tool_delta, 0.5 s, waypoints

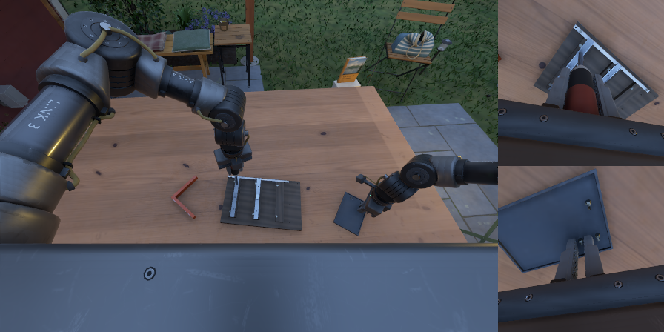R 446 737 233, 0 100 0, 61 0 79, 11. L -50 601 332, -1 100 1, 94 0 34, 31. Base. Head 0 60. Camera 753, 0 87 50, 100 0 0

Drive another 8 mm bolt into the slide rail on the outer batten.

R500500500501499500498 L499500501500500500479 E501500
